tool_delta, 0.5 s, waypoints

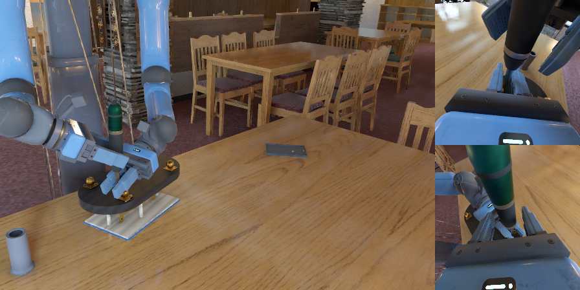R -209 357 794, 75 50 43, 46 6 -89, 60. L -223 437 780, -41 34 -85, -91 -9 41, 22. Base. Camera 573, 1 38 92, 100 -3 0

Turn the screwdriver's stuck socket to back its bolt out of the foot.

L500510497439500520500 B500500500
